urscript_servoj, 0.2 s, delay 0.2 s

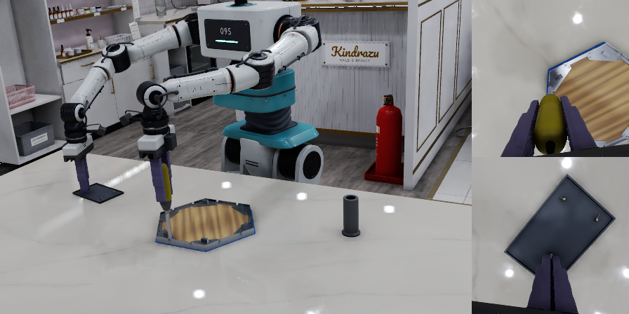R joints 77 28 -105 54 -87 66 -99, 581 -267 15, 0 0 -100, 82 57 0, 2. L joints 80 17 -76 38 76 -89 139, 636 233 144, 0 1 -100, -87 -48 0, 34. Torso joints 394. Base. Camera 1464 1358 721, -66 -68 -34, -70 71 -7
servoj([1.3509, 0.4923, -1.8332, 0.9380, -1.5155, 1.1598, -1.7233]) # right
rq_move(252) # right
servoj([1.4007, 0.2997, -1.3339, 0.6573, 1.3222, -1.5596, 2.4175]) # left
rq_move(188) # left
set_torso([0.394])
set_base([0.000, 0.000, 0.0000])

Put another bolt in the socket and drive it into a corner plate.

servoj([1.3575, 0.4963, -1.8331, 0.9468, -1.5155, 1.1662, -1.7189]) # right
rq_move(255) # right
servoj([1.3924, 0.3058, -1.3310, 0.6643, 1.3229, -1.5506, 2.4273]) # left
rq_move(207) # left
set_base([0.000, 0.000, -0.0001])
